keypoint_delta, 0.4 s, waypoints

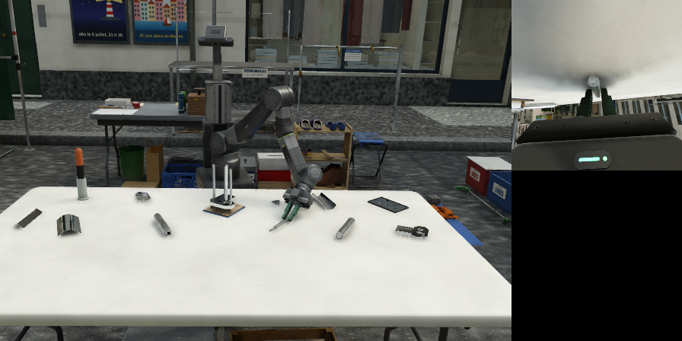R 143 743 1695, -46 58 -68, 83 0 -56, 16. Base. Camera 1518, 1 31 95, 100 -2 0

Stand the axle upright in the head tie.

R500499500513499491487499510 B500500500
